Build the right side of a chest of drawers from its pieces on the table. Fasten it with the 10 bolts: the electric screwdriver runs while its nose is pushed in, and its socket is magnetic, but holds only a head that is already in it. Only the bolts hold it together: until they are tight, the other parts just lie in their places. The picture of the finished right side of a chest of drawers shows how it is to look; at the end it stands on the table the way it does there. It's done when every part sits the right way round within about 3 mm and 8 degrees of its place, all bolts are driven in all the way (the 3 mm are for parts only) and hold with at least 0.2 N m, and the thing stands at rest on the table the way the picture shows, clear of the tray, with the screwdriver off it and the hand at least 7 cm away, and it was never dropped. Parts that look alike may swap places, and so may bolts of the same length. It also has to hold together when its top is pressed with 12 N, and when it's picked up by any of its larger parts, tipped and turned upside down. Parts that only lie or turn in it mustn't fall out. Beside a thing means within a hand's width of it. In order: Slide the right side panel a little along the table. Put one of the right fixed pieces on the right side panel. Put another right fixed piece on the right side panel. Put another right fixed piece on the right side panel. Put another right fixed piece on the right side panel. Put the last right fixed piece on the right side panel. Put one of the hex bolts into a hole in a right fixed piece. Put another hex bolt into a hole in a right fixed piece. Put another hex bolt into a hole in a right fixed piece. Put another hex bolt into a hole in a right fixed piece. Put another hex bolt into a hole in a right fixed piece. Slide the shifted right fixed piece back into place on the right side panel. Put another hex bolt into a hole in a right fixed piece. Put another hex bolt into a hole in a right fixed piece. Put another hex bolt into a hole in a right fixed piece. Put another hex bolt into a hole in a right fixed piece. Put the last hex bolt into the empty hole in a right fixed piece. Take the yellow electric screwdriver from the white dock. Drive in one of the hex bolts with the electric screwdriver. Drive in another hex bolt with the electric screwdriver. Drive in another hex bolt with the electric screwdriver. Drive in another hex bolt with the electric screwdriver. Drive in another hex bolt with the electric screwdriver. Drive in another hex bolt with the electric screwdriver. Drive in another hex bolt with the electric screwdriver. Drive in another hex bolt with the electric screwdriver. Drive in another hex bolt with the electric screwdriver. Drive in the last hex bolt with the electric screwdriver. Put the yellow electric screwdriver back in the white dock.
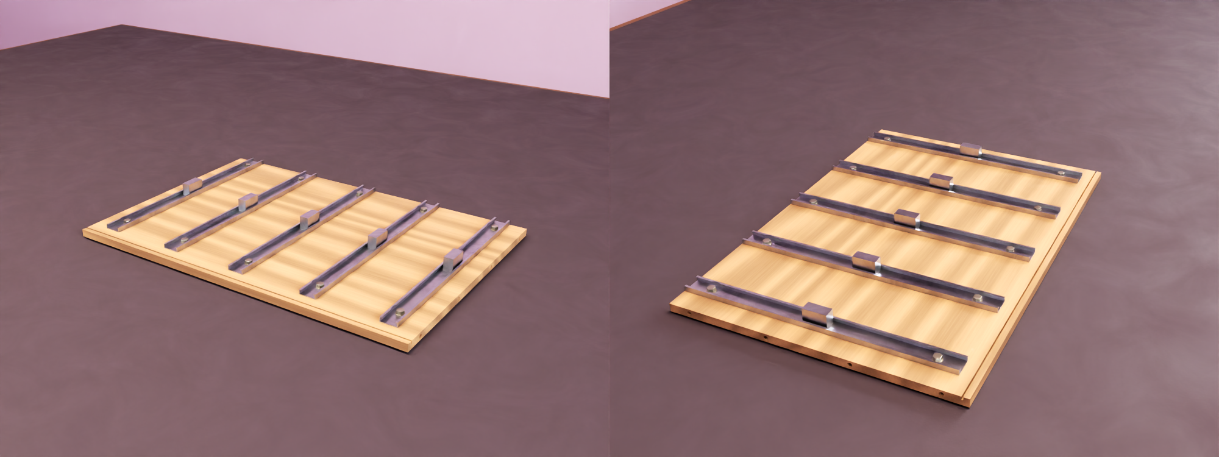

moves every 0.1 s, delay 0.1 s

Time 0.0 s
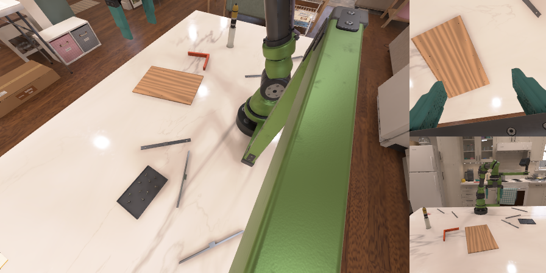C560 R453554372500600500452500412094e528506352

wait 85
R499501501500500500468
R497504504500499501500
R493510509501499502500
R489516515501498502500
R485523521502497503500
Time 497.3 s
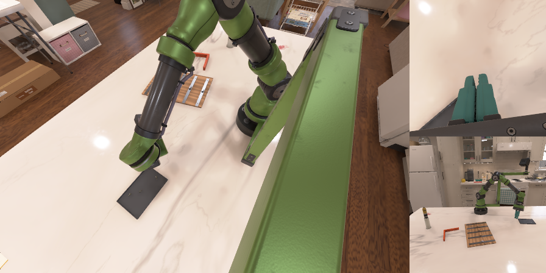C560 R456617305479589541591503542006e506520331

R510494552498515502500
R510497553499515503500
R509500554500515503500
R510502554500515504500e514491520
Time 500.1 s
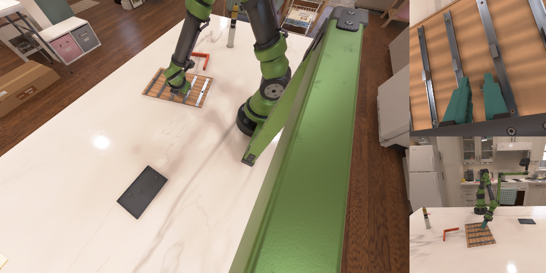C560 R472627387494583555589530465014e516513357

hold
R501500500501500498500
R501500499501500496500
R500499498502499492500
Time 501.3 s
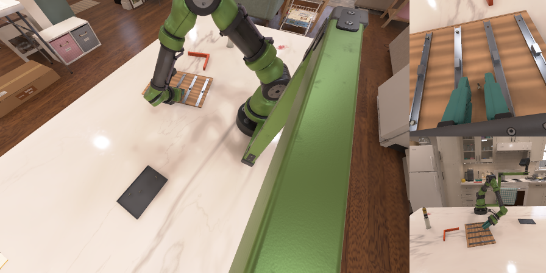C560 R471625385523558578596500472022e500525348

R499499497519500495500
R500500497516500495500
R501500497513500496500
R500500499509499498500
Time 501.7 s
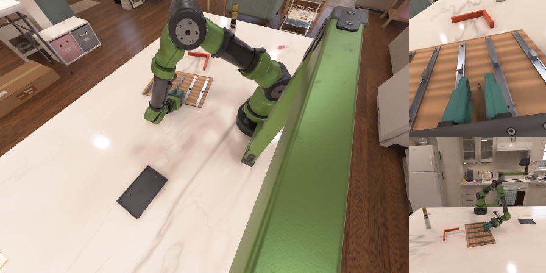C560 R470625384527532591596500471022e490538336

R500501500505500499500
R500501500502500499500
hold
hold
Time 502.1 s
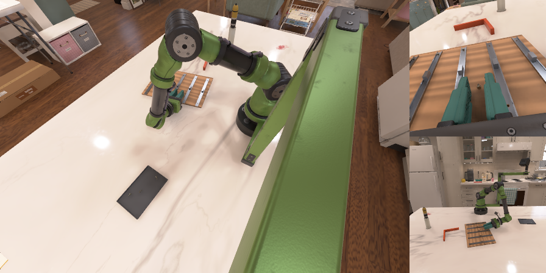C560 R470625383527527592596500472022e489540334

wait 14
R500500500500499500493e500499503
R500500501500496500500
R501501501500493500500
R501501502500490500500
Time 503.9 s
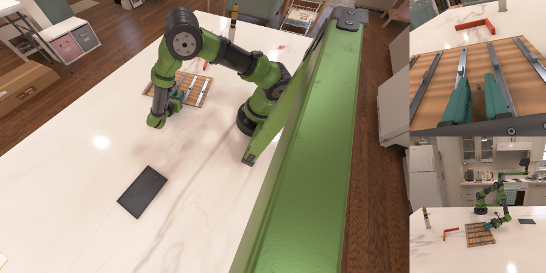C560 R471625384525527593597500474022e489540334

R501502503500489500500
R500501504500492500500
R500501503500495500500
R500501502
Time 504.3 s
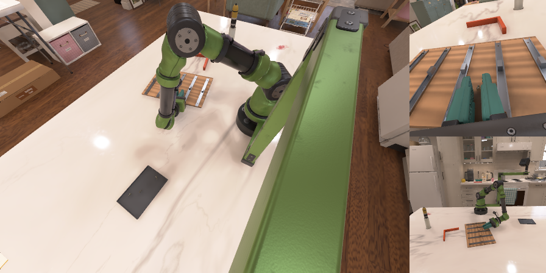C560 R471626385512527596599500487015e491537334

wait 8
R500500500500500500493
hold
hold
hold
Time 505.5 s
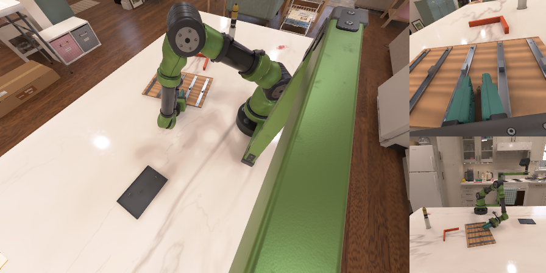C560 R471626385510527596599500489015e491537334

hold
R500500501500500500497
hold
hold
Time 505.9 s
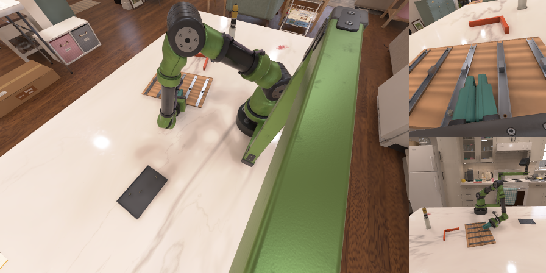C560 R471626386510527596599500489005e491537334

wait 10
R500497500
R500494500
R500489499498500500500
R501485499495500500500
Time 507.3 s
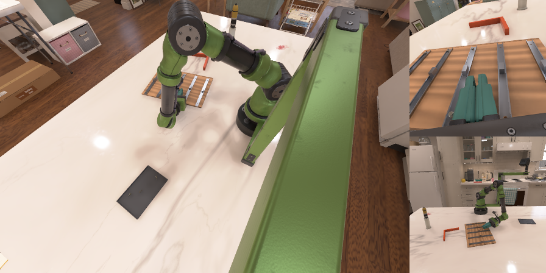C560 R471624386510527596599500489005e492535334

R502485499491499501500
R503487498487497502500
R504492498482496502500
R504495497478495501500
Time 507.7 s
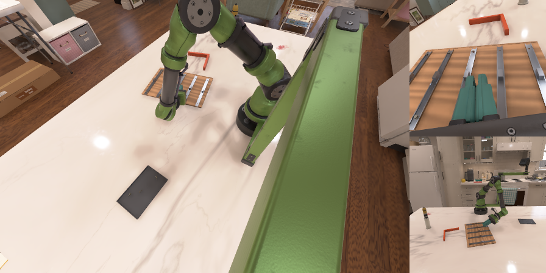C560 R472619385508539592600500491005e499526338

R505497496476493500500
R506498495476491500500
R506499495476489499500
R506500495476488498500
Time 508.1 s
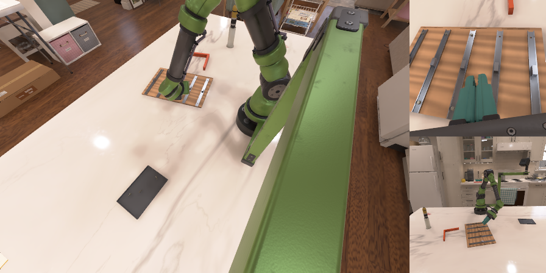C560 R474617384499567574600500502005e514512348

R505501495477485497500
R504502495478482496500
R504502495479480495500
R504502494481477494500
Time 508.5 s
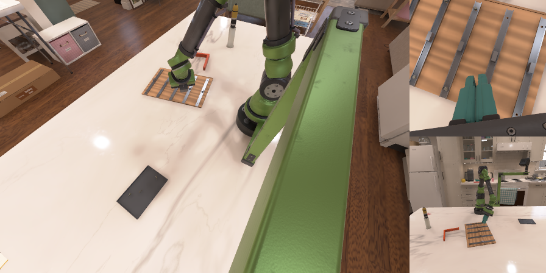C560 R477618381489590542596499527005e532505355

R504502492483474493500
R503502492485472492500
R503503491487469490500
R504504490490466490500
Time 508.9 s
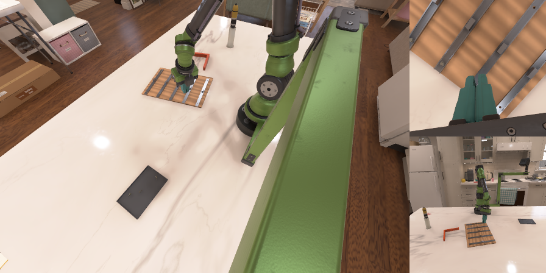C560 R478618379488598518582500557005e536504359

R505504489493465492500
R504505491495467493500
R504507492497474495500e496507519
R503508494498481497500
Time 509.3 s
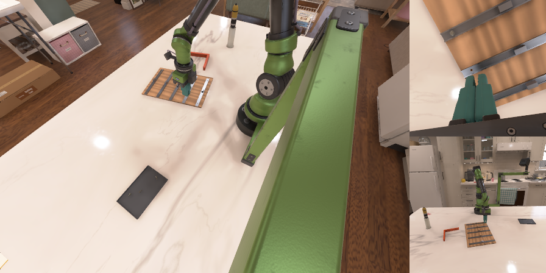C560 R480620375496600503546500589005e535506367

R502507497499489498500
R500505499500495499500e498504509
R500503500
hold
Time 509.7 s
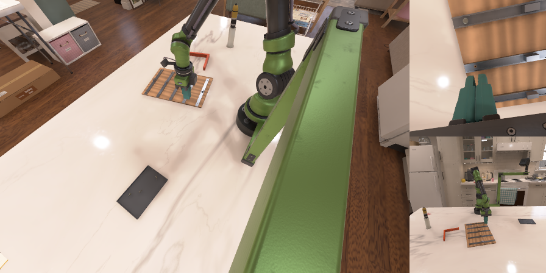C560 R480623373499600500529500596005e534509372

R500500500
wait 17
R499500500
R496501501
R492503502e495506510
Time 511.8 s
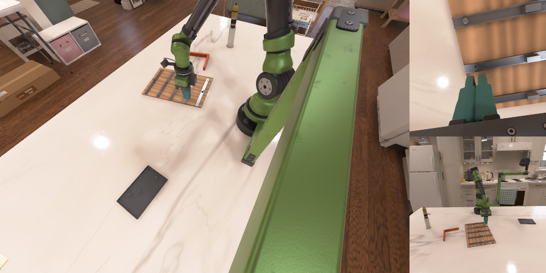C560 R480623373499600501528500596005e533509373

R488504503
R487504504
R490504504
R493505503
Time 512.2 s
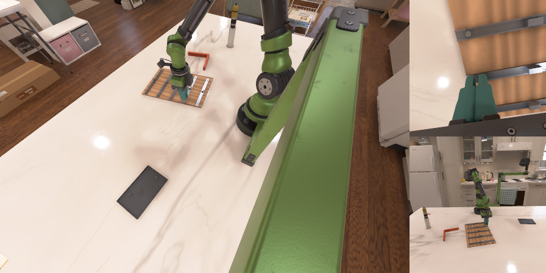C560 R475625375499600501529500596005e530512377

R497505501
R499504500
R500503500
hold
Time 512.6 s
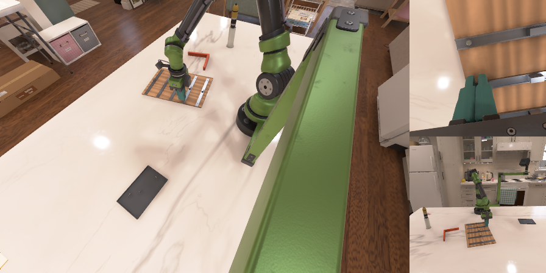C560 R474627375499600501529500596005e528513378

R499501500
R499502500
hold
hold
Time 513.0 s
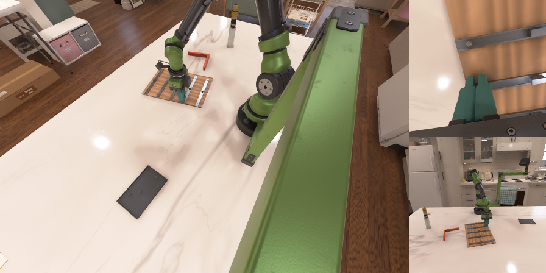C560 R474627375499600501529500596005e528514378

R501500501
hold
hold
R500501500
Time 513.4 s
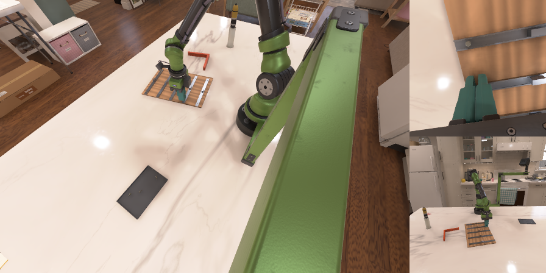C560 R474628375499600501528500596005e528514378

R499502500
R499503500
R499503500
hold
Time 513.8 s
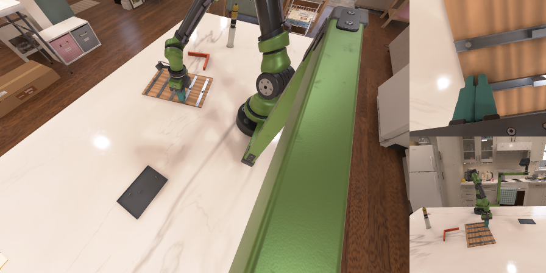C560 R474628375499600501528500596005e527514379

R500503500
hold
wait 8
R501503500
hold
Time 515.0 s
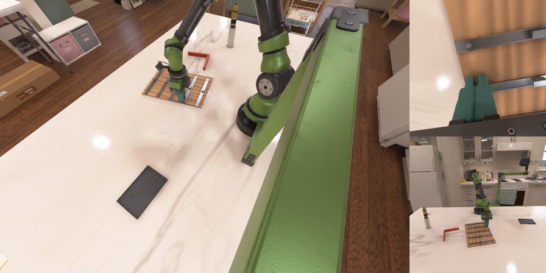C560 R474628375499600501528500596005e527514379

R502503499
R501502499
R500502498
R499502499
hold
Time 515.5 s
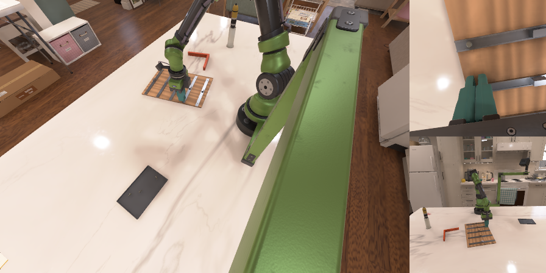C560 R474628375499600501528500596005e527514378

R499502501
hold
hold
R501502500
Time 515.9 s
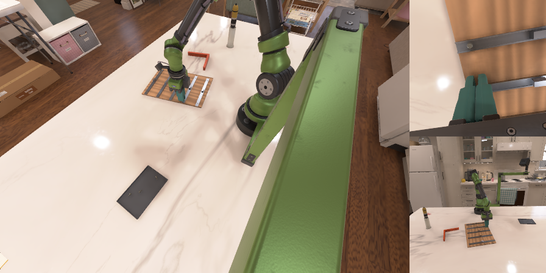C560 R473628375499600501528500596005e527514379

R502503500
hold
R502503499
hold
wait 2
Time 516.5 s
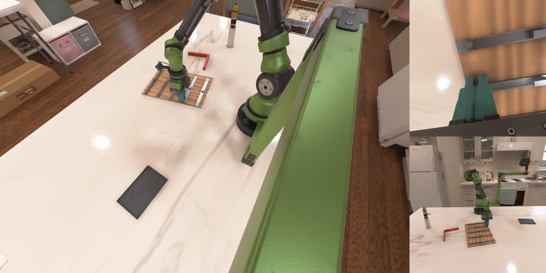C560 R473628375499600501528500596005e527514378

R501504500500504500500
R501504500500510500500
R501504501500519500500
R502504502500528500500
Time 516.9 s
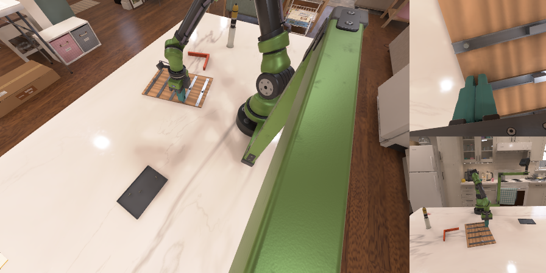C560 R474628375499600501538499593005e527514378

R502504502500535500500
R503503502500539500500
R504503502500540500500
R504503502500540500500
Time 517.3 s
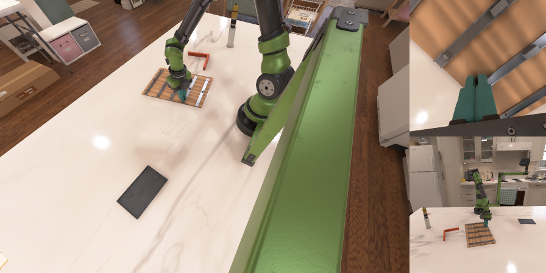C560 R475628376499600501583500556005e526512374

R504503501500541500500
R504503501500541500500
R505503500500540500500
R504503500501540500500
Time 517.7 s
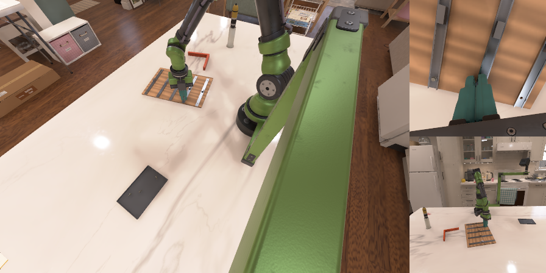C560 R476628377500600501600500508005e526511371

R504504499501541499500
R504504499500541499500
R504504498500541500500
R504504498500541500500
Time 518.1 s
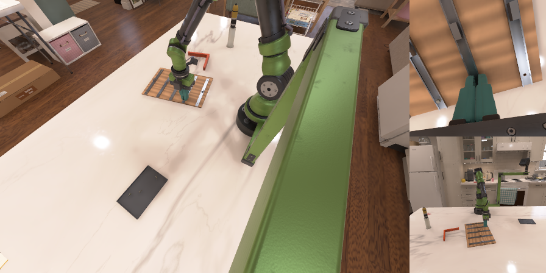C560 R477628377500600501588500452005e525510367

R504504498500541499500
R504504497500541499500
R503504496500541499500
R502503496500540499500
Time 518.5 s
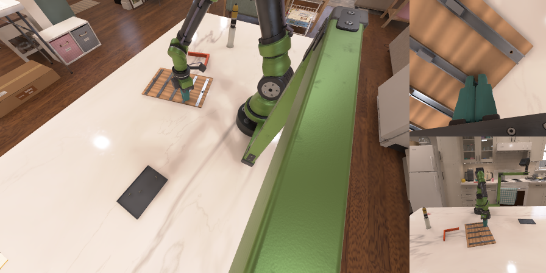C560 R479628375501600501539500408005e524509362

R502503496500540499500
R501503497500541500500
R501503497500541500500
R500503497500541499500
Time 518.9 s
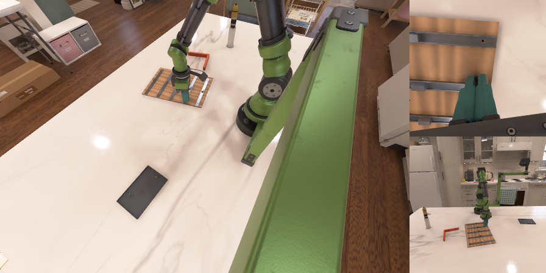C560 R479628374501600500489500401005e523509360

R500503497500541499500
R500503497500541499500
R499503496500540500500
R499503496500540500500
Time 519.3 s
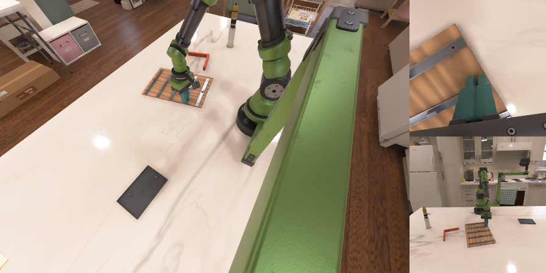C560 R478628373501600500430500429005e521509355

R499503497499541500500
R498503497499541499500
R498504498499541499500
R497504499500541500500
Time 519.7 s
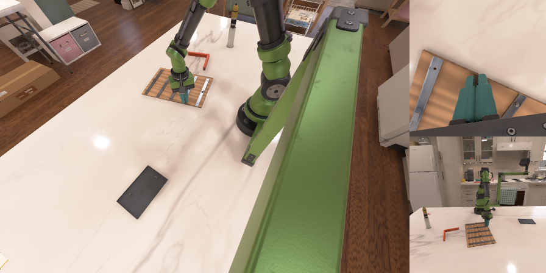C560 R477628372500600499404500472005e520509352

R497504499500541500500
R498504500499540499500
R498504500499540500500
R499504500500541500500
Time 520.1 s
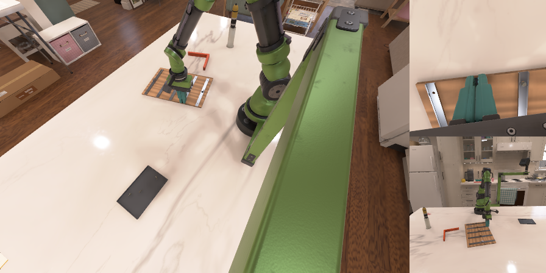C560 R475628372499600499405500530005e518510349

R499504500500541499500
R499504501499541499500
R499504502499541500500
R499504502500541500500
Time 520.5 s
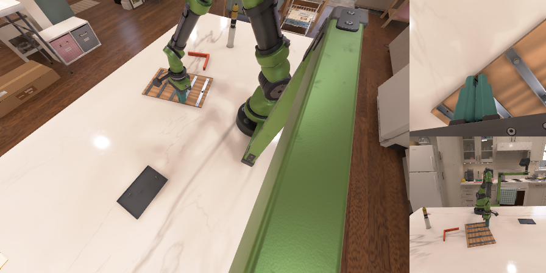C560 R474628373499600499438500578005e516511345

R500504502500540500500
R500504503500540500500
R501504503499541500500
R501504502500541500500
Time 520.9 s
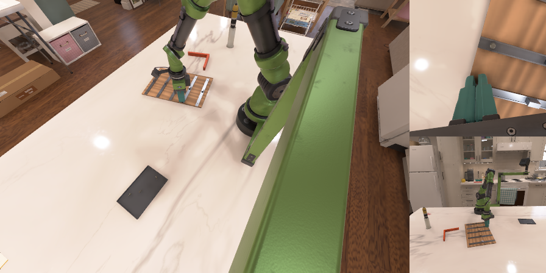C560 R473628374498600500491500600005e514513340

R501504502500540500500
R502504502500538500500
R502504502500535500500
R502504501500531500500
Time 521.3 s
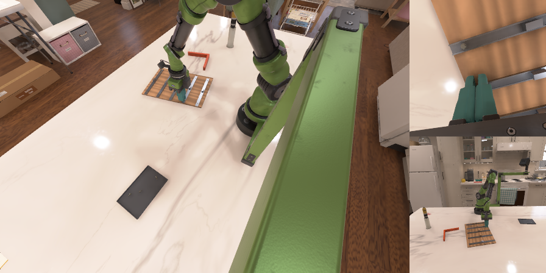C560 R474628375498600500546500589005e511515335

R502503501500525500500
R502503500500520500500
R502503500500513499500
R501503499500506499500
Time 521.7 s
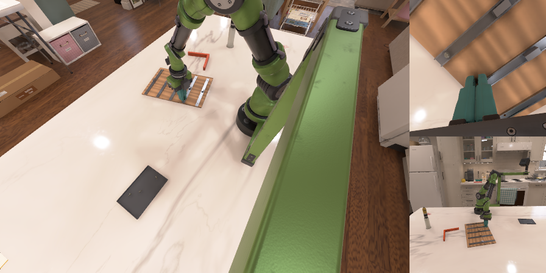C560 R474628376499600501573501568005e510517332

hold
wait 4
R500502498500500500514
R500502498500500500508
hold
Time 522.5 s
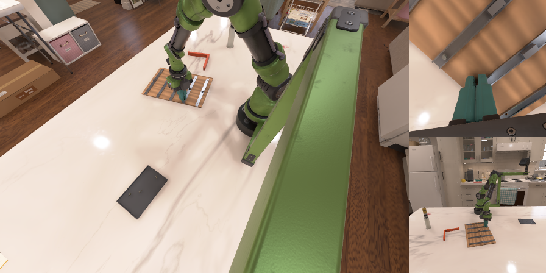C560 R475628376499600502575499566005e509518331

hold
R500502499
R500501500
R500499500
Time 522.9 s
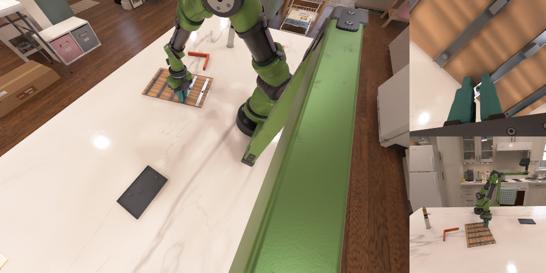C560 R474628376499600501575500566013e509518331

R502496498
R505493495
R508491492
R509491491e516489499
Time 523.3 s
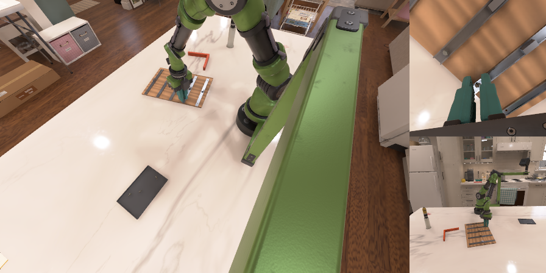C560 R475627375499600501575500567013e511516330

R508493492
R506496494
R503498497
hold
